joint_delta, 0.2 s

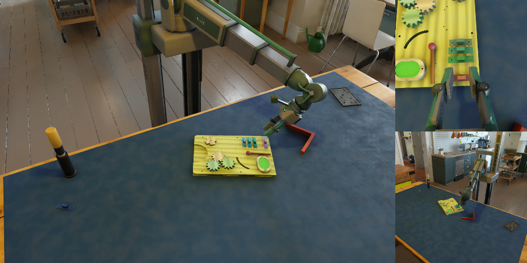R joints -17 78 136 134 -26 -104 -45, 668 90 87, -28 -53 -80, -88 47 0, 25. Torso joints 693. Base. Camera 1321 -541 872, -66 32 -67, 44 90 0

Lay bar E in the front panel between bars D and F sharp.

R501500500500500500499500 B500487500
